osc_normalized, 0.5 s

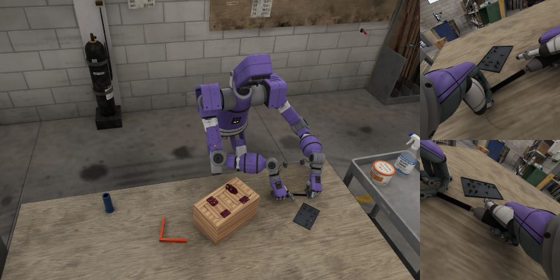R 494 129 -13, 1 12 -99, 100 1 1, 0, tips 65 96 78, 21 30 73, 6 27 61, -11 24 59. L 509 284 -5, 0 -27 -96, -100 8 -2, 0, tips 17 -41 105, 19 -55 108, 7 -44 71, -10 -40 64. Base. Camera 1487 -604 1386, -73 22 -64, 27 96 3

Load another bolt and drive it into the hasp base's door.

[-0.008, -0.118, 0.006, 0.000, 0.000, 0.000, 1.00, 0.000, 0.000, 0.000, 0.000, 0.000, 0.000, 0.000, 0.000, 0.000, 0.000, 0.000, 0.000, 0.000, 0.000, 0.000, 0.000, 0.000, 0.000, 1.00, 0.003, 0.026, 0.000, -0.004, -0.033, 0.001, 0.000, 0.000, 0.000, 0.000, 0.000, 0.000, 0.000, 0.000, 0.000]
